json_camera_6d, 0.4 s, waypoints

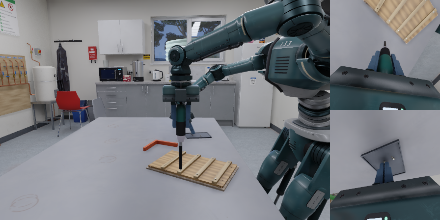R 168 131 1290, 41 90 14, 9 -20 98, 2. L 50 43 682, 1 98 19, 100 0 -8, 30. Base. Camera 404, -1 -98 -19
{"right": {"position": [0.168, 0.131, 1.290], "rotation": [-0.907, 0.388, 0.162, 0.091, -0.196, 0.976], "gripper": 0.002}, "left": {"position": [0.050, 0.043, 0.682], "rotation": [0.076, -0.187, 0.979, 0.997, 0.004, -0.077], "gripper": 0.030}, "base": [0.000, 0.000, 0.000]}

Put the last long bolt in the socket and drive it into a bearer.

{"right": {"position": [0.175, 0.132, 1.289], "rotation": [-0.984, 0.132, 0.118, 0.091, -0.192, 0.977], "gripper": 0.000}, "left": {"position": [0.051, 0.042, 0.681], "rotation": [0.076, -0.186, 0.980, 0.997, 0.005, -0.077], "gripper": 0.000}, "base": [0.000, 0.000, 0.000]}
